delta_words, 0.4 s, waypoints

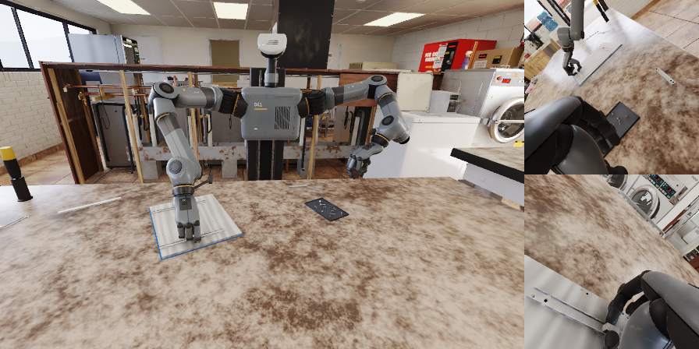R -201 475 613, -3 100 1, 32 2 -95, 0, tips 17 33 108, 25 55 109, 6 45 64, -14 43 56. L 391 362 900, 0 100 0, 96 0 29, 25, tips 17 -26 123, 25 -68 125, 6 -68 124, -13 -40 66. Base. Camera 1245, 1 38 92, 100 -2 0

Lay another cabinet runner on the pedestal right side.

R left 1 open 3t500498500i500502500m500500500r500500500 L right 1 near 1 close 1t500500500i500500500m500500500r500500500
